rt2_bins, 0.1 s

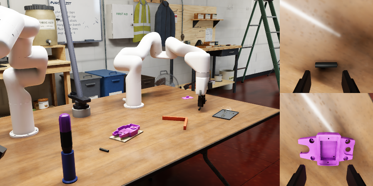R 554 -609 96, -1 0 -100, 78 -63 -1, 68. L 391 574 50, 0 1 -100, -46 89 1, 53. Camera 1303 -649 472, -75 62 -24, 64 77 -2

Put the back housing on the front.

0 128 128 120 129 128 127 60 128 128 128 128 128 128 103
